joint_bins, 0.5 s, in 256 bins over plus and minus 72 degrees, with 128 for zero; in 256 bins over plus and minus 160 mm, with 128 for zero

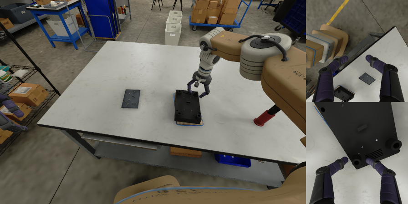R joints 90 22 -113 33 -74 18 66, 512 -386 59, 0 -1 -100, 79 61 0, 45, tips 0 -31 146, 0 31 146. L joints 139 36 -123 109 -76 34 3, 370 290 277, 0 1 -100, 90 43 0, 44, tips 0 30 146, 0 -30 146. Torso joints 471. Base. Head -15 50. Camera 99 -20 576, 62 -17 -77, -26 -97 0

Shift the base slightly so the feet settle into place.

144 135 118 155 129 133 140 150 128 117 128 128 139 128 130 128 128 127 127 130 127 89 128 128 128 128 128 128 123 128 128 128 128 128
